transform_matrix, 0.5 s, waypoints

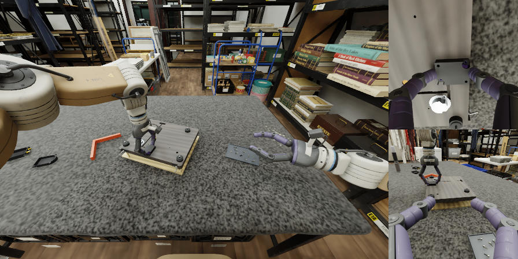R 421 -203 960, 50 86 -10, 86 -51 0, 52, tips 0 -35 146, 0 34 146. L 510 198 836, 0 1 -100, -95 32 0, 43, tips 0 30 146, 0 -30 146. Base. Head 0 39. Camera 121 -2 1254, 78 0 -63, 0 -100 0
right matrix: 0.053 0.862 0.504 0.421 0.087 -0.507 0.858 -0.203 0.995 -0.002 -0.101 0.960; gripper: 0.052; thumb: 0.000 -0.035 0.146; index: 0.000 0.034 0.146
left matrix: -0.321 -0.947 -0.001 0.510 -0.947 0.321 0.008 0.198 -0.007 0.003 -1.000 0.836; gripper: 0.043; thumb: 0.000 0.030 0.146; index: 0.000 -0.030 0.146
base: 0.000 0.000 0.000
head: -0.002 0.678

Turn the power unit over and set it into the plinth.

left gripper: 0.060; thumb: 0.000 0.039 0.146; index: 0.000 -0.038 0.147
